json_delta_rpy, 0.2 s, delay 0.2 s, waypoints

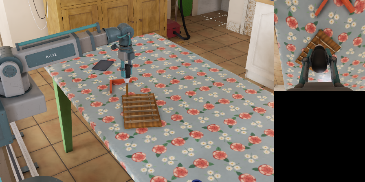R 597 -67 164, 0 0 -100, 96 27 0, 36. Base. Camera -124 -1386 914, 44 75 -50, 86 -52 -2

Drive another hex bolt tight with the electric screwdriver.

{"arm": {"position": {"x": 0.5, "y": 0.1, "z": -2.2}, "rotation": {"roll": 0.1, "pitch": -0.3, "yaw": 0.0}, "grip": 0.21}, "base": {"forward": 0.0, "left": -0.5, "turn_left": 0.0}}
